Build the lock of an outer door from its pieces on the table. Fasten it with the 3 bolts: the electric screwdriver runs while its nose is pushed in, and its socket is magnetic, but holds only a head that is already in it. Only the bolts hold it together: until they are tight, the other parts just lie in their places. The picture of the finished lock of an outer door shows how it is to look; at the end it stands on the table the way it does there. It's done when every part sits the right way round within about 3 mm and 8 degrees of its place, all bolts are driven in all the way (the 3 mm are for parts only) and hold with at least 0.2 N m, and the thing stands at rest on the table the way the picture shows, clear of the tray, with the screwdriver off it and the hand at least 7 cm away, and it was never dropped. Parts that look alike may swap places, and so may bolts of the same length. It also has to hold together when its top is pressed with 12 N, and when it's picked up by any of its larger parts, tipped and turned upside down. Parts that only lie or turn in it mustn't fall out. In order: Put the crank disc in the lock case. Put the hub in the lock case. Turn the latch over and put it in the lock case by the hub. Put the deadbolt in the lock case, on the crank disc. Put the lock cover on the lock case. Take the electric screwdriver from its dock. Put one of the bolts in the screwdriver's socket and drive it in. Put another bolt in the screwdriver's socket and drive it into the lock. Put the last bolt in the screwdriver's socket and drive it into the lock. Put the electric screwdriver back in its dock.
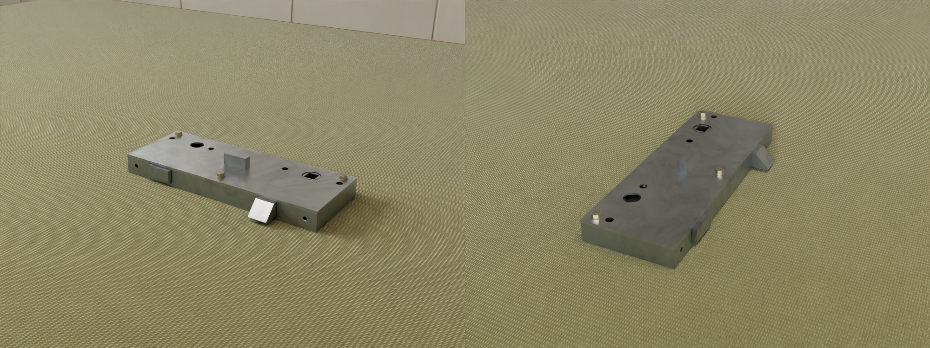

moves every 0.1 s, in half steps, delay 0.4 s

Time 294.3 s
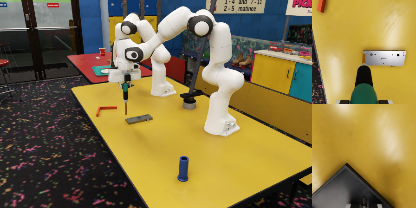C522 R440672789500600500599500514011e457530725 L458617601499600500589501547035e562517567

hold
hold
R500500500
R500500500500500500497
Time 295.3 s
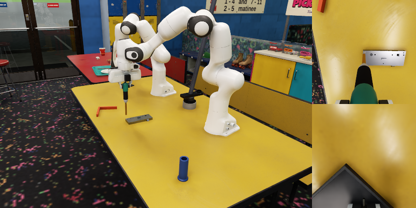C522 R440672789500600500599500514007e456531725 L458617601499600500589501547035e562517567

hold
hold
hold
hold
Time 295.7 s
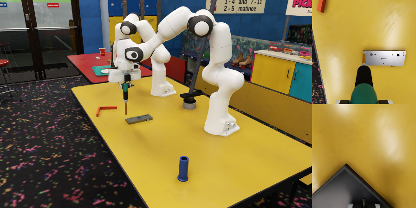C522 R440672789500600500599500514006e456531725 L458617601499600500589501547035e562517567

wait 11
R500498500
R500494500
R501490498
R501490494
R503492488
R503496483
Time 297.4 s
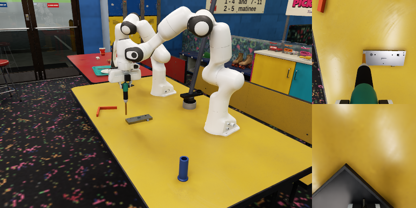C522 R440672789500600500599500514006e457530725 L458617601499600500589501547035e562517567

R503500483
R503504483
R502506489
R500508496
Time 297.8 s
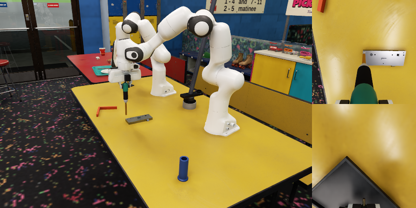C522 R440670787500600500599500514006e459529725 L458617601499600500588501547035e562517567

R501506498
R501504498
R500502500
R500504500
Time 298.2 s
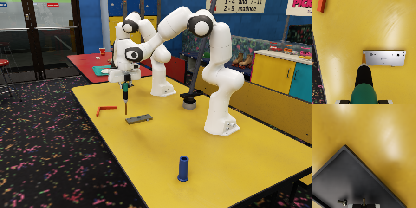C522 R441671785500600500599500514006e460528724 L458617601499600500589501547035e562517567

hold
R500502500
hold
hold
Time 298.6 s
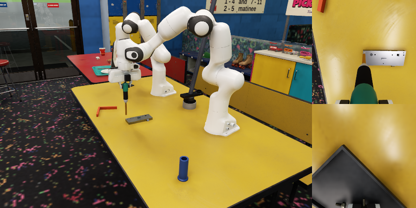C522 R441672785500600500599500514006e459529724 L458617601499600500588501547035e562517567

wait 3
R500500500500500500514
R500500500500500500504
hold
R500500500500500500496
hold
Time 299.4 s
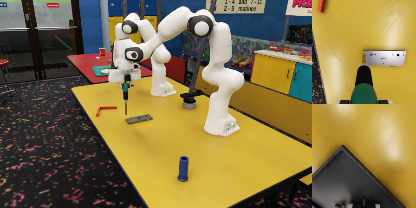C522 R441672785500600500599500514006e458529724 L458617601499600500589501547035e562517567

hold
hold
hold
hold
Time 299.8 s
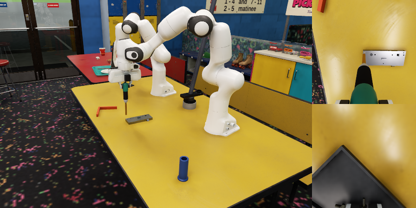C522 R441672785500600500599500514013e458529724 L458617601499600500589501547035e562517567

R500500500500500500503
hold
hold
R500500500500500500496
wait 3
R499500502
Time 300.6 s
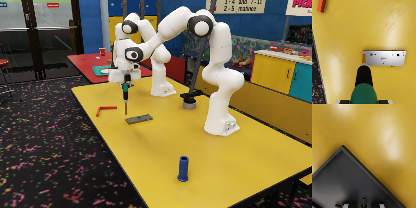C522 R441672785500600500599500514016e458529724 L458617601499600500589501547035e562517567

R500498504
R499498506
R498500508500500500503
R499500509
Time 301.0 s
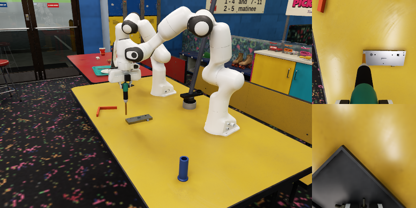C522 R441672785500600500599500514012e458529724 L458617601499600500589501547035e562517567

R499500509
R499500509500500500497
R499500509
R499500509
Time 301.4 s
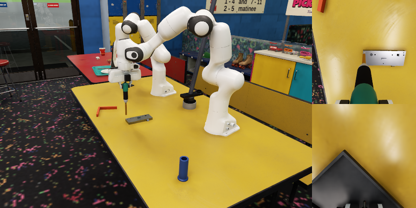C522 R440672786500600500599500514012e458530724 L458617601499600500589501547035e562517567

R499500506
R500500504
R500500504
hold
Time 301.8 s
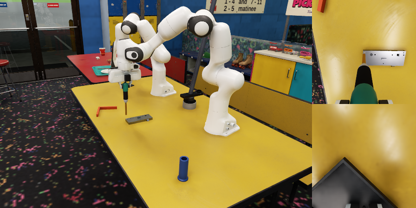C522 R440672788500600500599500514011e457530725 L458617601499600500589501547035e562517567

hold
hold
hold
hold
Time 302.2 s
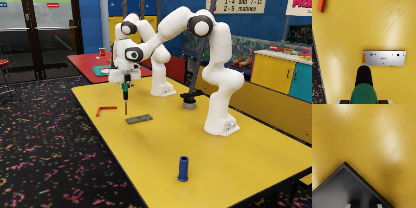C522 R440672789500600500599500514011e457530725 L458617601499600500589501547035e562517567

hold
hold
hold
R500502500
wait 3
R500498500500500500489
hold
R500500500
hold
hold
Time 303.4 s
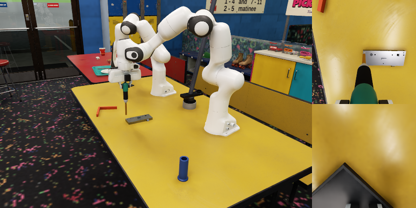C522 R440673789500600500599500514011e457531725 L458617601499600500589501547035e562517567

hold
hold
hold
hold
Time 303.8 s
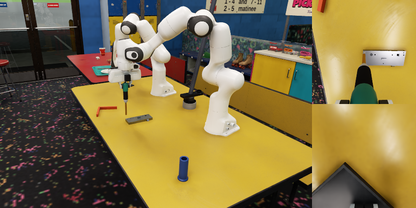C522 R440672789500600500599500514002e457531725 L458617601499600500589501547035e562517567

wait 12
R500496500 L502494501
R500490500 L501488503500498500500
R500480500 L502476508500494500500
R501472498 L504468517500490500500
R496462495 L510456530500482500500
R492460490498498499500 L515448540500476500500
R485464479496496495500 L518442551500468500500
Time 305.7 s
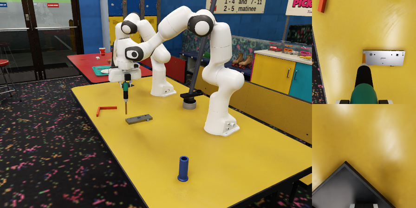C522 R440671789500600500599500514002e458530725 L458615602499600500588501548035e563517568

R476472462493494493500 L520442559500462500500
R464480445492492490500e522492464 L522446560500462500500
R452486433488492488500 L520450559500464500500
R447492423487490487500 L517466548500470500500
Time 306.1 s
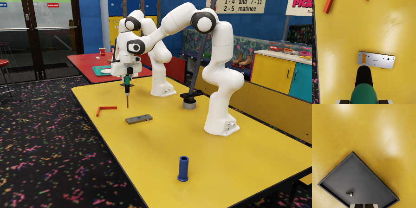C522 R439663787500600499599500514002e466524725 L461606608499600500580501560035e568514572

R449494419484490488500 L512480538500476500500
R453494415482490487500 L509496524500484500500
R459494414482490487500 L503506514500492500500
R467496409484490488500 L500510507
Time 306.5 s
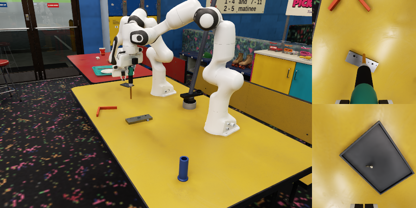C522 R431659775509599492598493520002e471521718 L465595621499600500559501580035e573512579

R474496404482490487500 L501510503
R481494401481490488500e505502484
R483494398481490488500
R484496396481490488500
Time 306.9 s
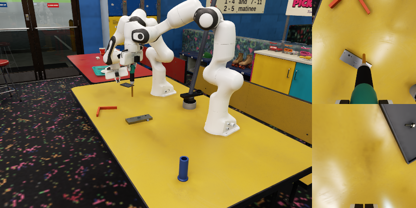C522 R421658757519597482595486528002e472522713 L466595625499600499551501586035e574512580

R485496399481492488500
R486494400478492489500
R489494399478492489500
R495494401480492490500
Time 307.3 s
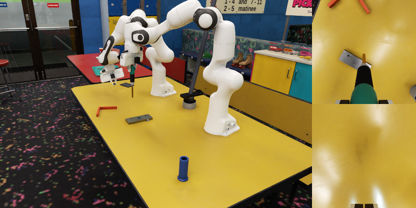C522 R417657736530591473591481537002e473523710 L466596626499600499551501586035e573512580

R501494402480492490500
R514494405478492489500e499508483
R524496407478494489500
R531496407480494490500
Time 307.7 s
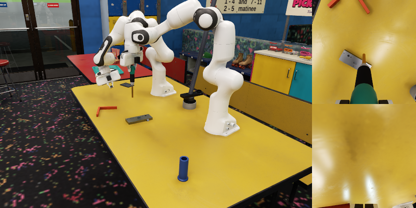C522 R415656714539584463587480546002e472524707 L466596626499600499551501586035e573512580

R536494407480494490500
R537494405477494491500
R536496407477494491500
R536494407480494490500
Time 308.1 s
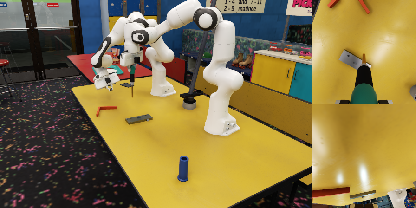C522 R419655694548575454582480553002e472526703 L466596626499600499551501586035e573512580

R539494406480494490500e505510477
R542494408477494491500
R546496413477496491500
R553496418477496491500
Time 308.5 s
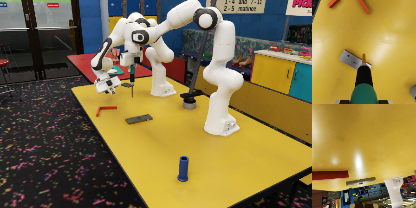C522 R426654674556564447578482561002e472527701 L466596626499600499551501586035e573512580

R561494420477496491500
R567494426479498492500
R572494432479498492500e514504481
R577494432476496493500
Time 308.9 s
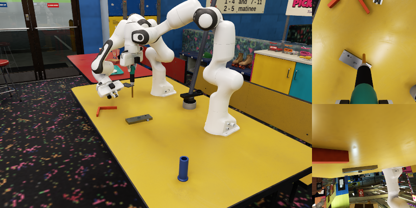C522 R436652655562552441574487566002e473529696 L466596626499600499551501586035e573512580

R576496434477498491500
R566496442481498493500
R555498452483498494500
R541498464487500494500
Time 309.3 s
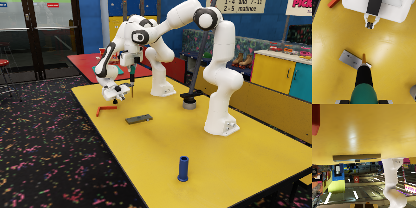C522 R451651639567538437571493570002e475529693 L466596626499600499551501586035e573512580

R528498477493500496500
R512498488
hold
R500500500
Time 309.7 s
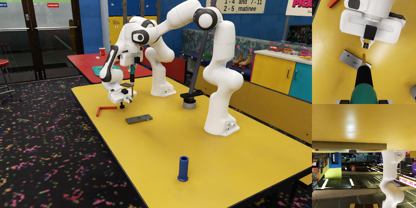C522 R464650628570526434569499573002e477531689 L466596626499600499551501586035e573512580

hold
hold
hold
hold
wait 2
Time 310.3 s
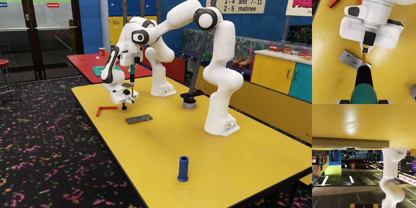C522 R467650625570524433569499572002e478532688 L466596626499600499551501586035e573512580

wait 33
L500500500
L500506500
L502514501
L504518500
L504520500
L503516499499500502500
L501510498
L500504500
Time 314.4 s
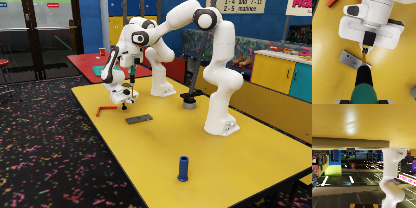C522 R467650625570524433569499572002e478532688 L467598626499600499551501586035e573512579

L500502500
R500498500498500499500
hold
hold
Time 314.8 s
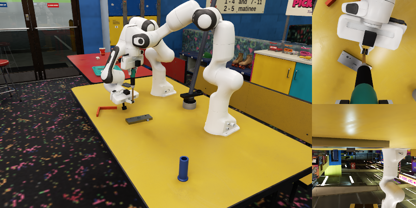C522 R467650625570524433569499572002e478532688 L467601626498600499551502586035e572513579

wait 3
L503502502
L505502503
hold
hold
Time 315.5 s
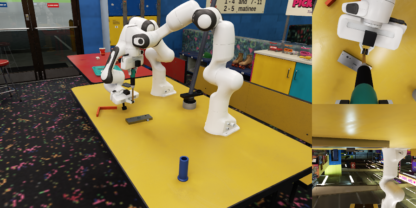C522 R467650625571523433569500572002e478532688 L467601626498600499551502586035e572513579

L498498499
L497498498
hold
hold
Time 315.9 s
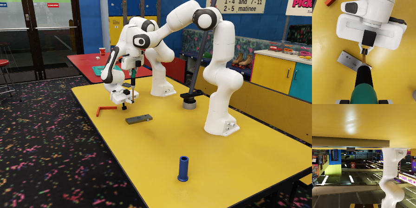C522 R467650625571523433569500572002e478532688 L468602626498600499551502586035e573512579

hold
hold
hold
hold
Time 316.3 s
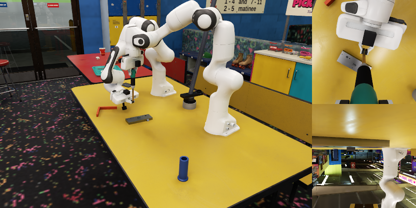C522 R467650625571523433569500572002e478532688 L467602626498600499551501586035e572513579

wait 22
R500502500500500500515
R500502500500500500510
hold
hold
hold
hold
hold
hold
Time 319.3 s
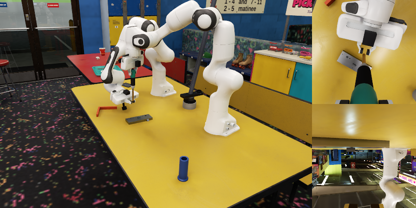C522 R467650625571523433569500572012e477532688 L467602626498600499551502586035e572513579

hold
hold
hold
hold
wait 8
